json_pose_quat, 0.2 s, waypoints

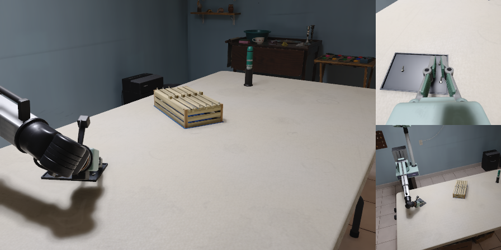R 707 172 25, -47 72 -50, 84 55 0, 10. Base. Camera 1403 -390 449, -53 77 -35, 82 57 -1
{"arm": {"position": [0.707, 0.172, 0.025], "rotation": [0.439, -0.411, -0.763, -0.238], "gripper": 0.010}, "base": [0.000, 0.000, 0.000]}

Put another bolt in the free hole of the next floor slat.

{"arm": {"position": [0.709, 0.173, 0.025], "rotation": [0.423, -0.459, -0.735, -0.265]}}
